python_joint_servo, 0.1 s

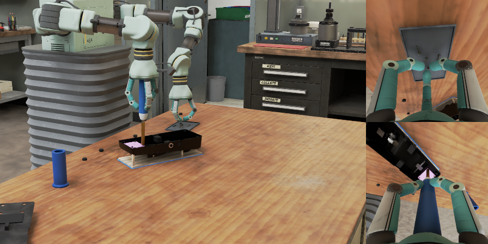R joints 100 48 -107 76 -111 98 -80, 567 -377 195, 0 0 -100, -25 -97 0, 22, tips 0 -17 145, 17 5 145, -16 15 145. L joints 91 21 -126 104 90 -58 -42, 464 79 25, 10 -10 -99, 84 54 3, 12, tips 0 14 132, 12 -7 132, -12 -7 133. Torso joints 369. Base. Camera 1430 -1774 576, -44 86 -26, 89 46 0
right.servo_j([1.738, 0.842, -1.868, 1.319, -1.943, 1.716, -1.402])
right.gripper.move(0.022)
right.move_thumb(0.000, -0.017, 0.145)
right.move_index(0.017, 0.005, 0.145)
right.move_middle(-0.016, 0.015, 0.145)
left.servo_j([1.589, 0.370, -2.193, 1.823, 1.562, -1.015, -0.736])
left.gripper.move(0.012)
left.move_thumb(0.000, 0.014, 0.132)
left.move_index(0.012, -0.007, 0.132)
left.move_middle(-0.012, -0.007, 0.133)
torso.move(0.369)
base.move(0.000, 0.000, 0.000)

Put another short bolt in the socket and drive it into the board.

right.servo_j([1.743, 0.848, -1.867, 1.323, -1.940, 1.717, -1.405])
right.gripper.move(0.007)
right.move_thumb(0.000, 0.005, 0.133)
right.move_index(-0.016, -0.006, 0.123)
right.move_middle(0.014, -0.008, 0.120)
left.servo_j([1.590, 0.371, -2.193, 1.825, 1.561, -1.015, -0.734])
